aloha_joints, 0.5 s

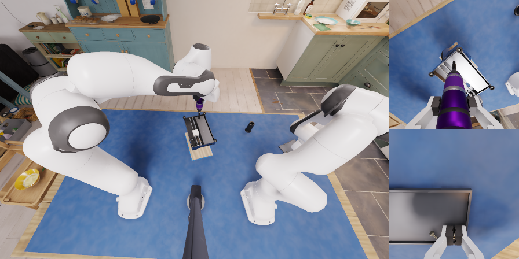R joints -43 28 -4 137 8 15 -79, 382 -727 16, 0 0 -100, 42 -91 0, 2. L joints 21 -1 20 116 1 65 16, 470 -4 355, -1 -1 -100, -42 -91 1, 37. Camera -90 3 901, 55 2 -83, 4 -100 0
[0.364, -0.013, 0.357, 2.024, 0.016, 1.133, 0.281, 0.46, -0.757, 0.494, -0.074, 2.389, 0.141, 0.265, -1.386, 0.03]

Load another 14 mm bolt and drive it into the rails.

[0.364, -0.012, 0.357, 2.033, 0.017, 1.120, 0.281, 0.00, -0.757, 0.494, -0.074, 2.389, 0.141, 0.264, -1.386, 0.07]
